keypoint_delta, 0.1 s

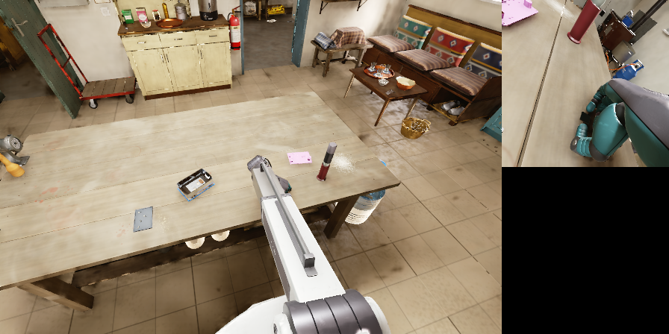R 142 909 669, 1 100 0, 99 -1 -16, 9, tips 18 28 104, 18 67 104, 6 37 87, -9 32 79, -18 32 70. Base. Camera 905, 0 73 68, 100 0 0

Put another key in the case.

R500502500504500499495501501t500504500i500497501m500500500r500500499l501500500 B500500500
